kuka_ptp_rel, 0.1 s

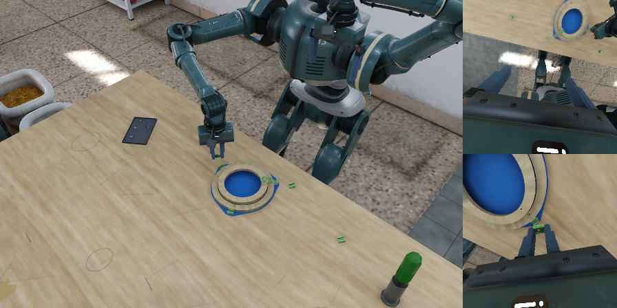R joints 91 24 -105 96 -90 75 19, 451 -68 832, 0 0 -100, 79 -61 0, 20. L joints -8 137 52 109 -32 101 -129, 285 207 1216, 0 0 -100, 0 -100 0, 110. Torso joints 342. Base. Camera 1042 619 1759, -48 -51 -72, -70 71 -3

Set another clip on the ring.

R: PTP_REL {A1 -0.22, A2 -1.85, A3 0.25, A4 -0.91, A5 -0.12, A6 0.15, A7 -6.52}
R: GRIP(0.0)
